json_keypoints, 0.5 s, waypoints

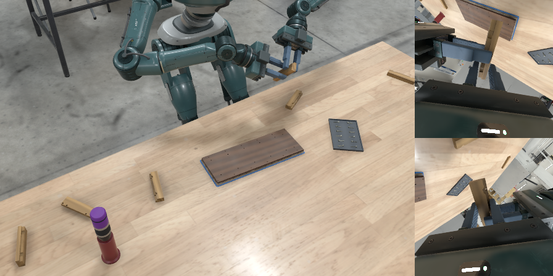R 487 -8 190, 44 79 -44, -62 61 49, 27. L 507 3 214, 61 -62 -49, 44 79 -43, 24. Base. Camera 1269 -806 949, -60 39 -70, 54 84 1
{"right": {"points": [435.0, -102.8, 242.1, 501.9, -22.8, 178.2, 472.7, 6.2, 201.3]}, "left": {"points": [433.3, 77.0, 272.6, 516.7, 20.3, 204.0, 497.5, -14.1, 223.1]}, "base": [0.0, 0.0, 0.000]}

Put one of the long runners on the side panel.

{"right": {"points": [434.3, -103.0, 242.0, 492.8, -14.6, 184.9, 480.4, -2.4, 194.7]}, "left": {"points": [430.2, 80.7, 275.8, 516.4, 29.2, 204.1, 491.4, -15.6, 228.9]}}
